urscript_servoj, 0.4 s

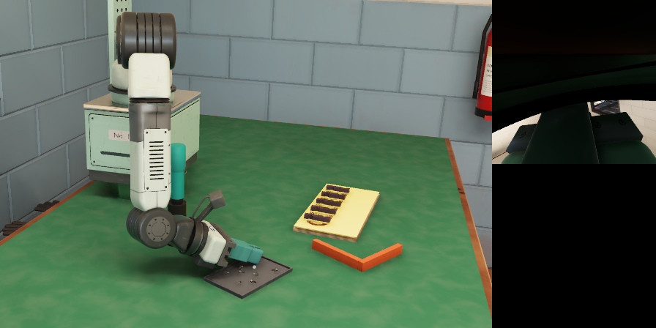R joints 65 78 0 91 72 70 12, 355 -331 23, 72 56 -40, -61 79 0, 6. Camera 577 -1385 552, -21 93 -31, 97 24 4
servoj([1.1366, 1.3533, -0.0083, 1.5830, 1.2617, 1.2172, 0.2122])
rq_move(238)

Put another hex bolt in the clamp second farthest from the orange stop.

rq_move(195)
